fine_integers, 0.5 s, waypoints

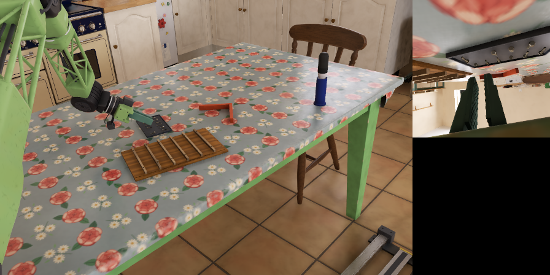R 994 -33 40, 22 -80 -56, 94 32 -10, 12. Base. Camera -150 -360 633, 86 10 -50, 8 -99 -7
99434,-3299,3957,12767,18906,-7912,1200,0,0,0

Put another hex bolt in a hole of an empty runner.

105289,-3340,2122,11553,19327,-6023,1200,0,-1,0
